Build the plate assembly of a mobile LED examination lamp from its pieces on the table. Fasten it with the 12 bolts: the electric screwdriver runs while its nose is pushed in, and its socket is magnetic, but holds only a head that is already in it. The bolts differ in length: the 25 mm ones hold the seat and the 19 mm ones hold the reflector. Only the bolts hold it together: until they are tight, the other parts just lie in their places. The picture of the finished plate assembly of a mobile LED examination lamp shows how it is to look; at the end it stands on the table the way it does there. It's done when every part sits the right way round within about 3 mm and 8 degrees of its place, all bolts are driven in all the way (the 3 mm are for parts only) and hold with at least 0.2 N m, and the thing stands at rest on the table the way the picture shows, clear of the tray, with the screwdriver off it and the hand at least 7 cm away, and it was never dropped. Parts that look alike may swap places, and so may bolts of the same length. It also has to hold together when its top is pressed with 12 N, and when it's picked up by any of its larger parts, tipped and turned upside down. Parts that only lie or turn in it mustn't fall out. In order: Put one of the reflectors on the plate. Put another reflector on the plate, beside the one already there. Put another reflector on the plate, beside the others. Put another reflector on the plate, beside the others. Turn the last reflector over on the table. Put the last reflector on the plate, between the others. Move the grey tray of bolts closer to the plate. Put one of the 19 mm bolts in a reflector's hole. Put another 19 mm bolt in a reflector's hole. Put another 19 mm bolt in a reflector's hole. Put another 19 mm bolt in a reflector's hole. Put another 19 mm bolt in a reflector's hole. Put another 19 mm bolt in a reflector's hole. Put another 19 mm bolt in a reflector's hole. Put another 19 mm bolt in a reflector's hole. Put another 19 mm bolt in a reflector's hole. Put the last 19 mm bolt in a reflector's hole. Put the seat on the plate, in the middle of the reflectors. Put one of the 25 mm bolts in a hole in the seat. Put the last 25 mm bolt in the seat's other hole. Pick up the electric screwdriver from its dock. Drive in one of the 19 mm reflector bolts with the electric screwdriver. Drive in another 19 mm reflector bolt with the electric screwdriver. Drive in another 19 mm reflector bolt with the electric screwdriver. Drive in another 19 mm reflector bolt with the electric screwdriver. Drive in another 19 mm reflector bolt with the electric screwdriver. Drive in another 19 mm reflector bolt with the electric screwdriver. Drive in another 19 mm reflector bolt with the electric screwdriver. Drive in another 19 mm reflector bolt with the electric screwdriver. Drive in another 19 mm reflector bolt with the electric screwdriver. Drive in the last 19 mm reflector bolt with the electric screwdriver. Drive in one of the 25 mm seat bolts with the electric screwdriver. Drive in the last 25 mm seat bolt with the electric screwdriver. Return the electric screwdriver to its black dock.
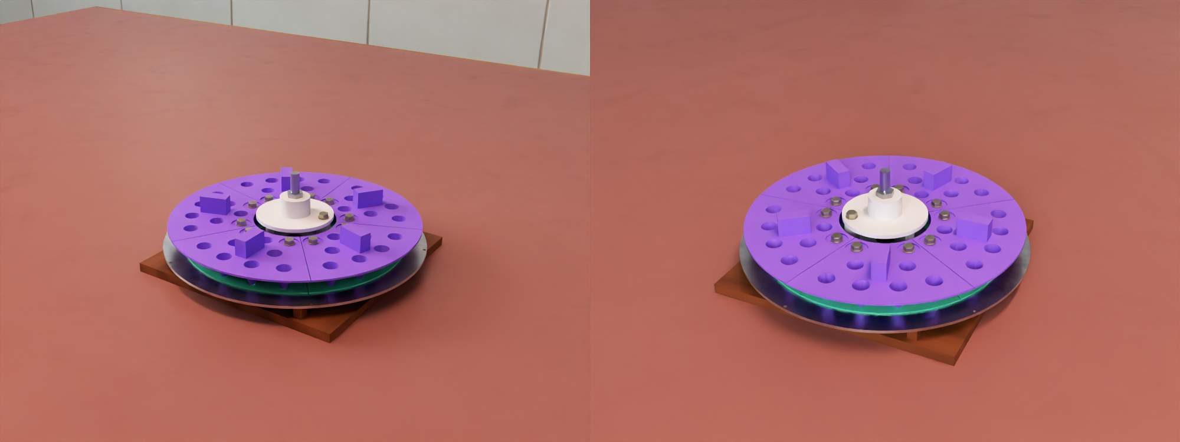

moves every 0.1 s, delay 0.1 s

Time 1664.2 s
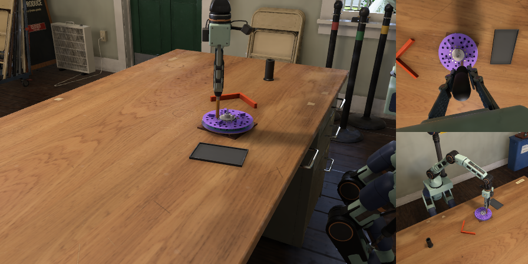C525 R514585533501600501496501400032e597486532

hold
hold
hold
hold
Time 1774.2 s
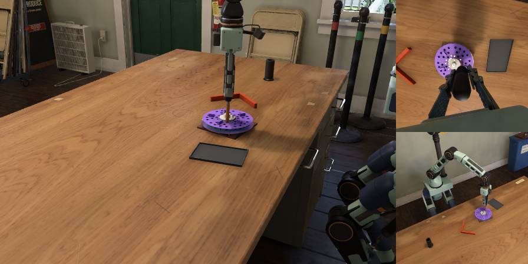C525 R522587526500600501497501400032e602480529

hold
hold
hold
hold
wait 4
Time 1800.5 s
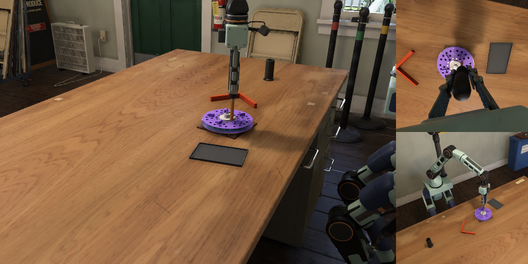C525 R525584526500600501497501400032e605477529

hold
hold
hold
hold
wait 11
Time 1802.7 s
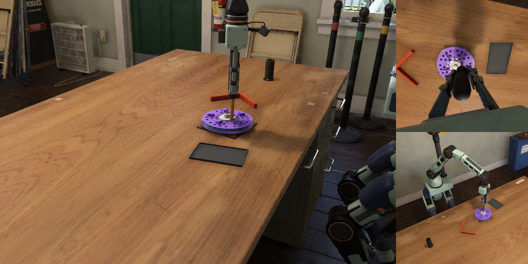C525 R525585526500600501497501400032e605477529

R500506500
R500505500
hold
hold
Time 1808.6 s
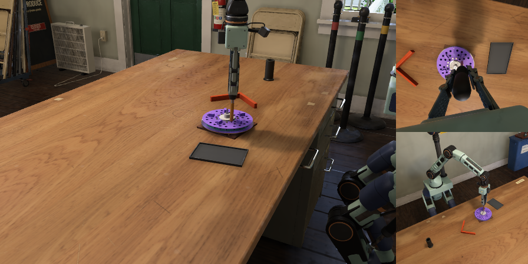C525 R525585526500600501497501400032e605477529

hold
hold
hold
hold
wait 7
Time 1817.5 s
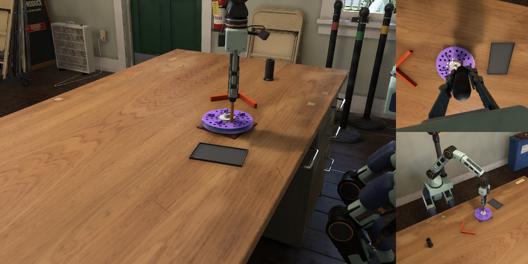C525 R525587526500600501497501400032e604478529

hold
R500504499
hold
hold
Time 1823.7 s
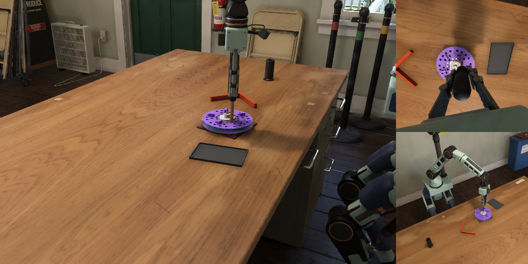C525 R525587526500600501497501400032e604478529

hold
hold
hold
hold
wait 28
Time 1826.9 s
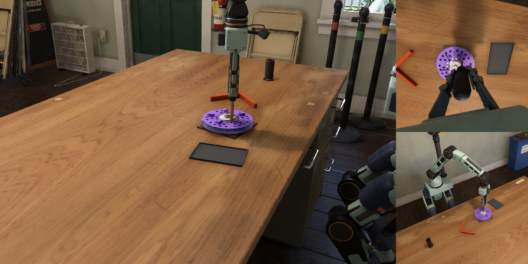C525 R525587526500600501497501400032e604478529

hold
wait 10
R500500500
R503500502498500503500
R507501504496500507500
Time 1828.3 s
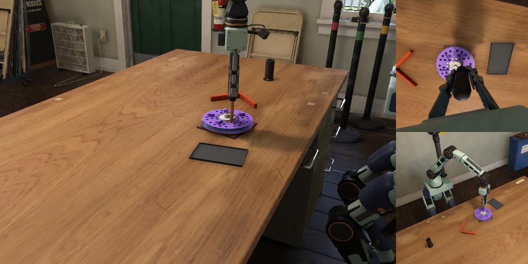C525 R526587527498600500497500400032e606477530

R511501507493500511500
R513503508491500512500
R514504509490500513500
R514506509491500512500
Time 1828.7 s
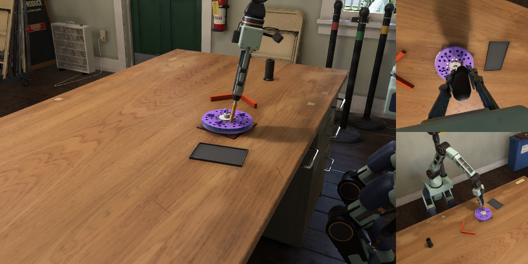C525 R532588530477596487499486401032e618467539

R512506507493500510500
R510506506495500507500
R506503504497500502500
R503501502
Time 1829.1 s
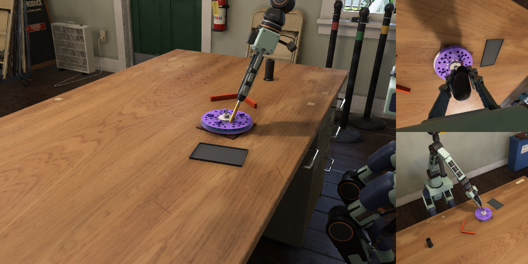C525 R536589533463590477501476403032e624465549

R502498500501499498500
R503495500
R498488498503500494500
R489481494506500489500
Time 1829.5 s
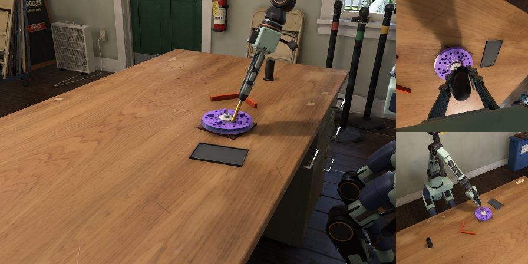C525 R536587533467592479501478403032e625464546

R488483493509500486500
R490489498510500487500
R491494502510500487500e477513479
R491496502510500486500
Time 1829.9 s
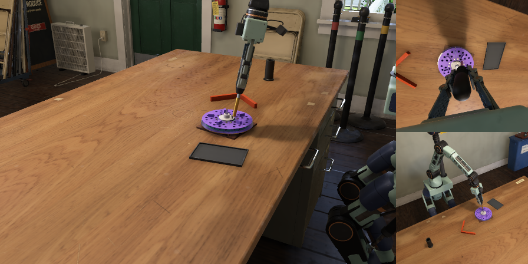C525 R532582531487599492498491400032e616468536

R492498500508500489500
R495499500506500493500
R498499500503500497500
hold
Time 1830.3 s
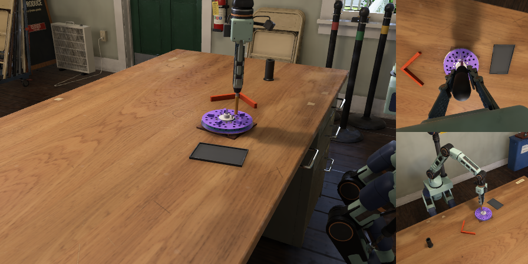C525 R529581531500600501497501400032e609474531

R500499500
hold
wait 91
R501500499
R502502498
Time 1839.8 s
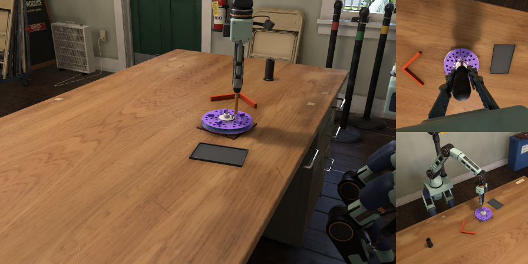C525 R529581531500600501497501400032e609473531

R504502497
R504502497
R503501498
R501501499
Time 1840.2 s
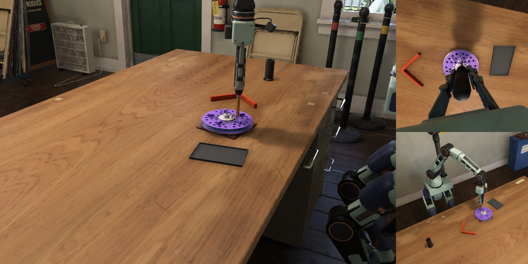C525 R531583530500600501497501400032e609473531

R500502500
R500502500
hold
R500500500
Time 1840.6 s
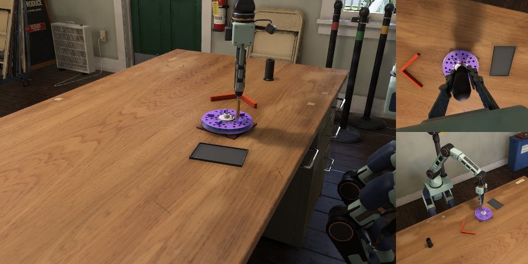C525 R530584530500600501497501400032e609473531

R500500500
R500500500
R501500500
R501501500
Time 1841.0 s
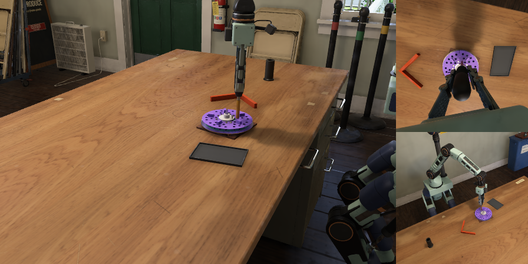C525 R531584530500600501497501400032e609473531

R500500500
R500500500
hold
R500501500
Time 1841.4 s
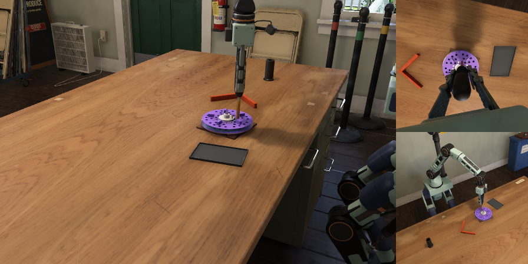C525 R531584530500600501497501400032e609473531

R500502500
hold
hold
hold
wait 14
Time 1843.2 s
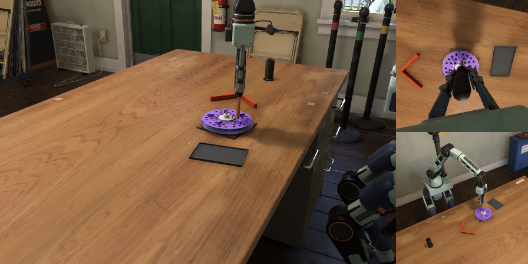C525 R531584530500600501497501400032e609474531

hold
hold
hold
hold
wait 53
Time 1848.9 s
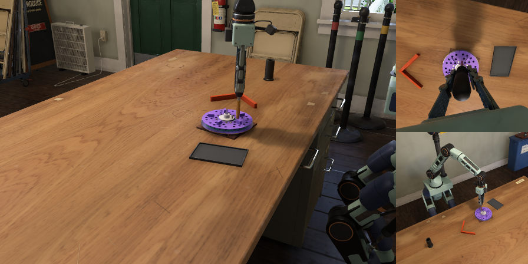C525 R531584530500600501497501400032e609474531

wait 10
R500503500
R500504500
R500505501
R500505501
R500505501
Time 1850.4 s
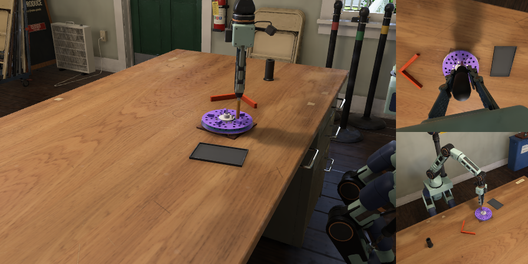C525 R530585530499600501497501400032e609474531

R501506500
R501506499499500499500
hold
R500504500
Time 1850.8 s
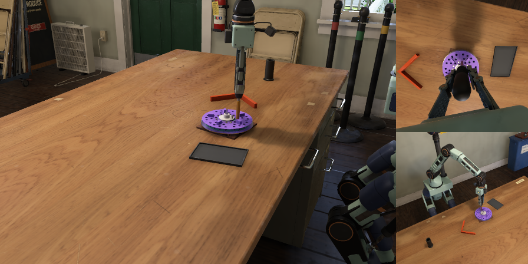C525 R530586530500600500497500400032e608474531

hold
hold
R500505500
hold
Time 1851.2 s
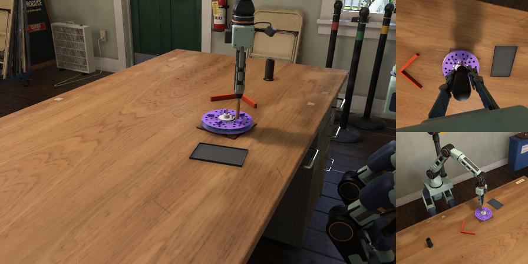C525 R530586530500600501497501400032e608474531

R500504500
R500501500
R500499500
hold
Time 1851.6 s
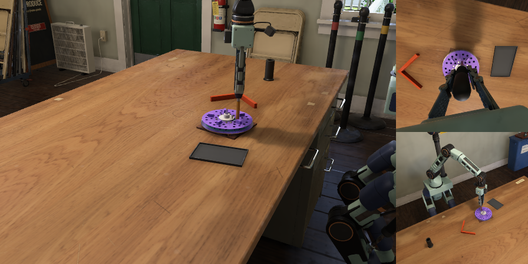C525 R530585530500600501497501400032e608474531

R500501500
hold
hold
hold
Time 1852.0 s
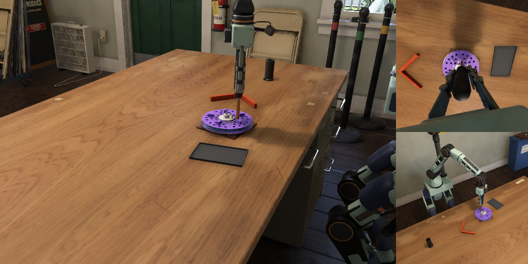C525 R530585530500600501497501400032e608474531

hold
hold
hold
hold
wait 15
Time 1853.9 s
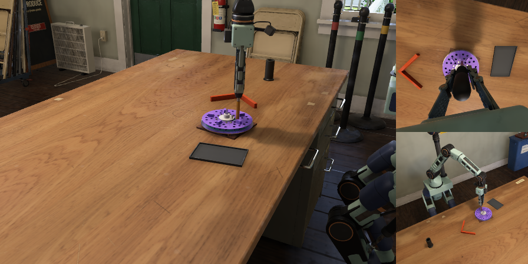C525 R530585530500600501497501400032e608474531

hold
hold
hold
hold
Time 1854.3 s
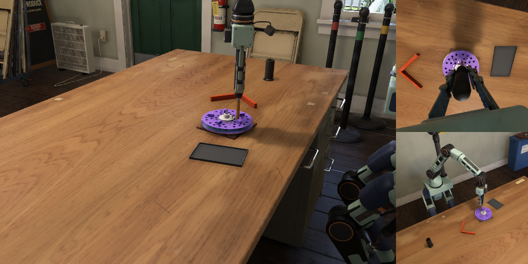C525 R530585530500600501497501400032e608474531

hold
hold
hold
hold
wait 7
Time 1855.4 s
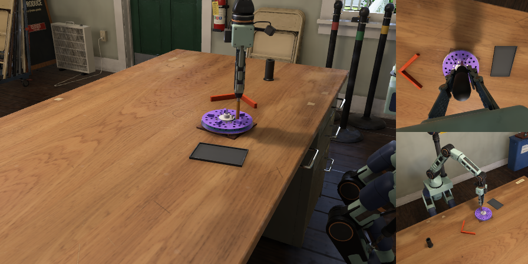C525 R530585530500600501497501400032e608474531

hold
hold
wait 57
R499503500
R499504500
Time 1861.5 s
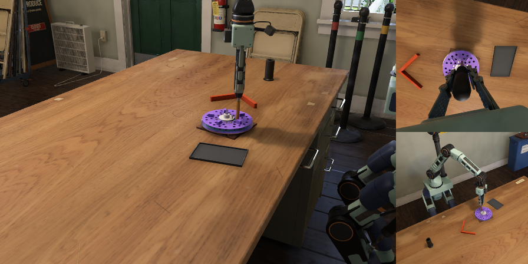C525 R530585530500600501497501400032e608474531

R499505500
hold
R500504500
R500504500
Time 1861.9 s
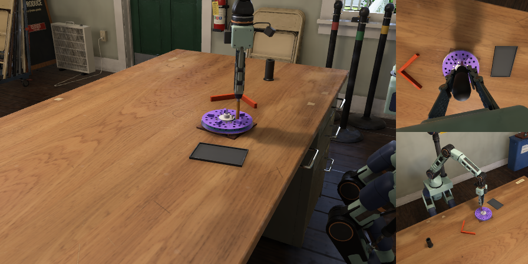C525 R530586530500600500497500400032e607475531

hold
R500504499
hold
R500504500
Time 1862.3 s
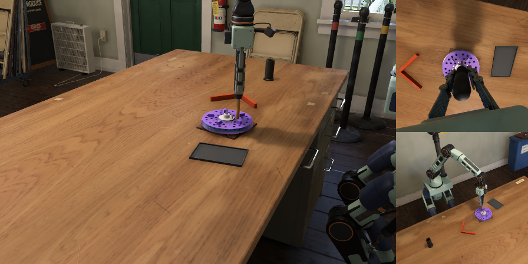C525 R530586530500600501497501400032e608475531

hold
hold
hold
hold
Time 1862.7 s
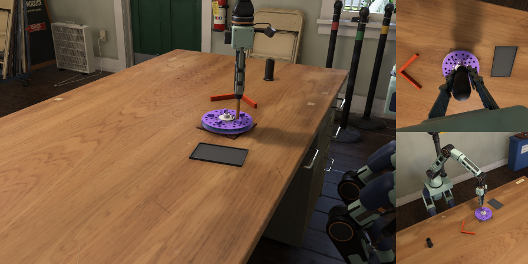C525 R530586530500600501497501400032e608475531

R500504500
hold
R499504500
hold
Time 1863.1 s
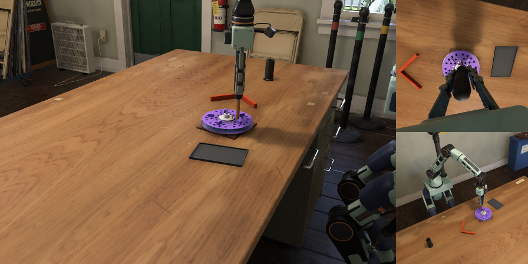C525 R530586530500600500497500400032e607475531

R500504499
hold
hold
hold
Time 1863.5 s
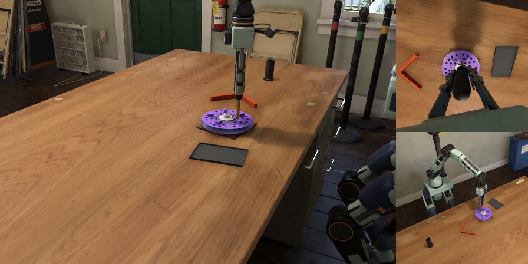C525 R530586530500600501497501400032e607475531

hold
hold
hold
hold
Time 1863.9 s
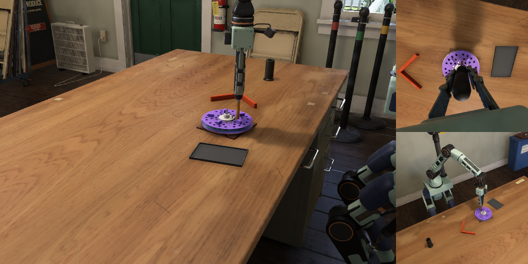C525 R530587530500600501497501400032e607475531

hold
R500504500
hold
hold
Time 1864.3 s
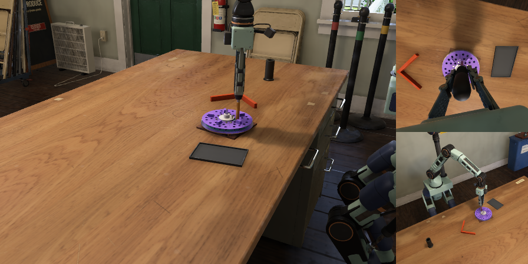C525 R530587530500600501497501400032e607475531

hold
R500504500
hold
R500504500
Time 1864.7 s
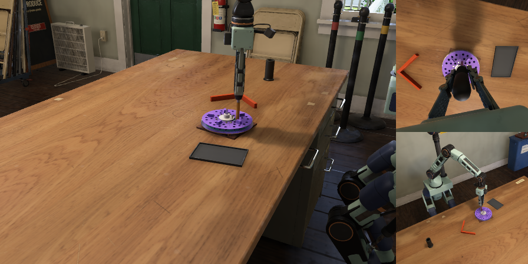C525 R530587530500600501497501400032e607475531

hold
R500504500
hold
hold
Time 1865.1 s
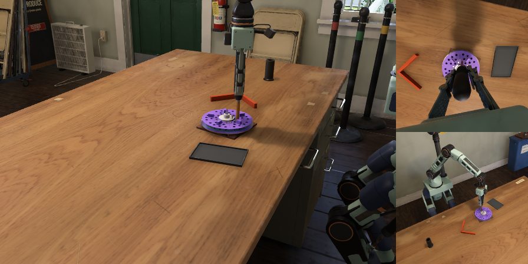C525 R530587530500600501497501400032e607475531

R500504500
R500504500
hold
hold
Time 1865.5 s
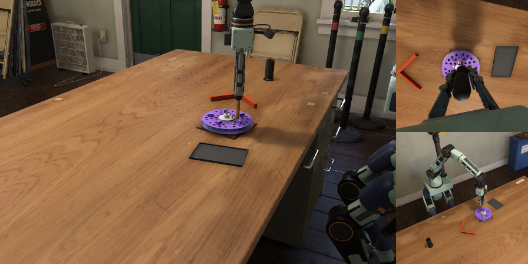C525 R530587530500600501497501400032e607475531

hold
hold
hold
hold
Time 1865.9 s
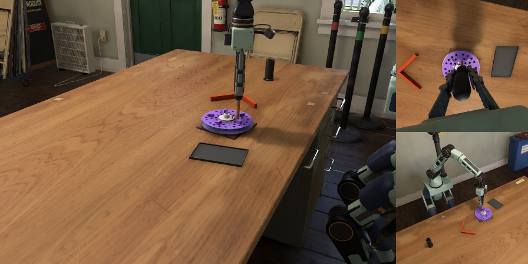C525 R530587531500600500497500400032e607475531

hold
hold
hold
hold
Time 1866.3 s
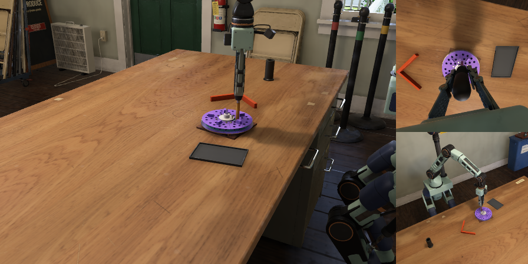C525 R530587531500600501497501400032e607475531

hold
hold
R500501500
R500499500
R500499499
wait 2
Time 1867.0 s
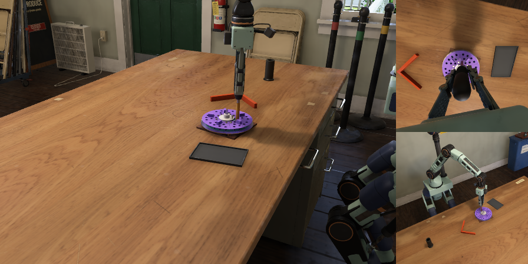C525 R530587530500600501497501400032e608475531

hold
hold
hold
hold
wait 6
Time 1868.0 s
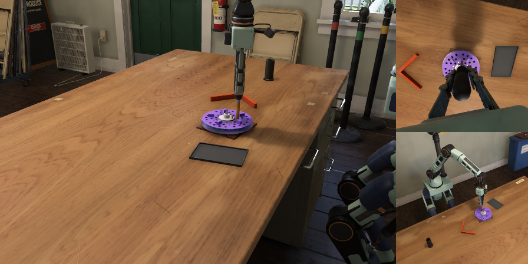C525 R530587530500600501497501400032e608475531

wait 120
R499501501499500500500
R499501505495500500500
R499502511490500500500
R499504515485500499500
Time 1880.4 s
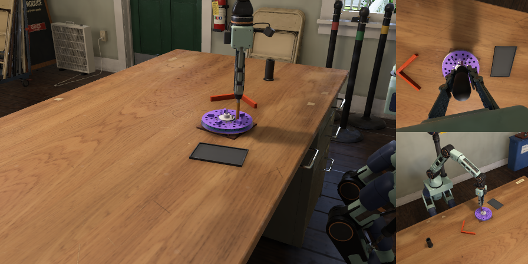C525 R530587533500600493497493400032e607475535

R499505517483500499500
R499505517484501499500
R499506516485501500500
R499507514487500500500
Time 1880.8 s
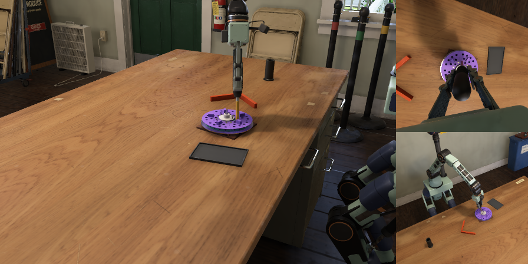C525 R530588540502595467496467406032e605480551

R499506510490500500500
R499504505496500500500
R500501501500500500500
R500497501
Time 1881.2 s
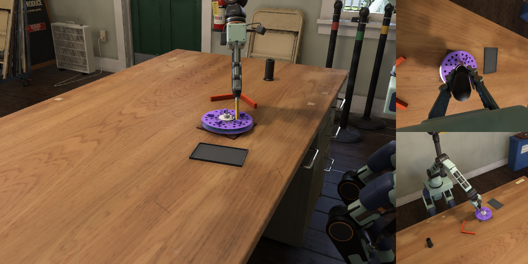C525 R530589543502591458496458409032e603483557

R500493500502500500500
R500478495507500500500
R500466488513500501500
R498472484517500501500
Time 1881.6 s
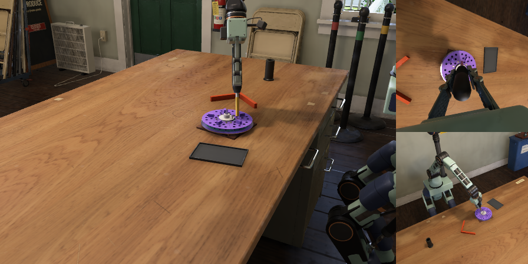C525 R530581540501595468497468405032e607477550

R495487485517500500500
R491496486517500500500
R490496487516500501500
R491497490513500501500
